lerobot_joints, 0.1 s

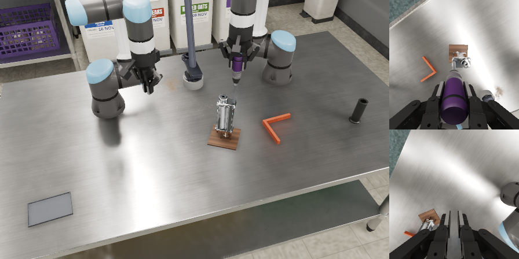R joints 4 -21 108 87 90 59, 390 -262 342, -1 0 -100, -82 -57 0, 12. L joints 32 -1 86 85 90 3, 398 49 380, 0 0 -100, -50 -87 -1, 32. Camera 1279 -348 1043, -67 19 -72, 27 96 -1
{"right_j1.pos": 4.0, "right_j2.pos": -20.7, "right_j3.pos": 107.6, "right_j4.pos": 86.7, "right_j5.pos": 90.0, "right_j6.pos": 58.9, "right_grip.pos": 14, "left_j1.pos": 32.3, "left_j2.pos": -0.9, "left_j3.pos": 86.3, "left_j4.pos": 85.5, "left_j5.pos": 90.2, "left_j6.pos": 2.5, "left_grip.pos": 37}

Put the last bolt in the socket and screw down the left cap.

{"right_j1.pos": 4.0, "right_j2.pos": -20.7, "right_j3.pos": 107.6, "right_j4.pos": 86.7, "right_j5.pos": 90.0, "right_j6.pos": 58.9, "right_grip.pos": 14, "left_j1.pos": 32.2, "left_j2.pos": -1.0, "left_j3.pos": 87.1, "left_j4.pos": 86.2, "left_j5.pos": 90.1, "left_j6.pos": 2.5, "left_grip.pos": 25}
